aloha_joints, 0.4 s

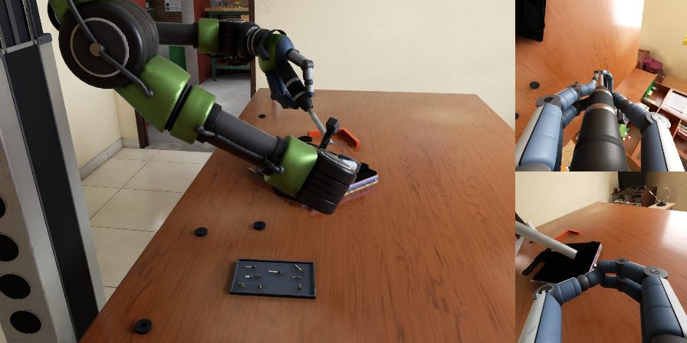R joints 0 10 51 79 -90 -10, 522 -1 162, 52 78 -35, 79 -60 -15, 0, tips 0 -3 128, 12 4 130, -12 4 130. L joints 4 -23 110 90 -47 94, 452 80 274, 48 -56 -67, 55 -40 73, 20, tips 0 20 144, 12 -17 146, -12 -17 146. Torso joints 812. Base. Camera 378 -781 511, -2 90 -42, 100 2 -2
[0.061, -0.410, 1.911, 1.573, -0.818, 1.637, 0.16, 0.000, 0.020, 0.144, 0.012, -0.017, 0.146, -0.012, -0.017, 0.146, -0.008, 0.169, 0.885, 1.382, -1.573, -0.175, 0.00, 0.000, -0.003, 0.128, 0.012, 0.004, 0.130, -0.012, 0.004, 0.130, 0.812, 0.000, 0.000, 0.000]

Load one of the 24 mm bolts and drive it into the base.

[0.045, -0.406, 1.899, 1.582, -0.801, 1.625, 0.04, 0.000, -0.011, 0.127, 0.012, 0.005, 0.137, -0.012, 0.007, 0.135, -0.008, 0.169, 0.885, 1.382, -1.573, -0.177, 0.00, 0.000, -0.002, 0.128, 0.012, 0.003, 0.129, -0.012, 0.002, 0.129, 0.812, 0.000, 0.000, 0.000]
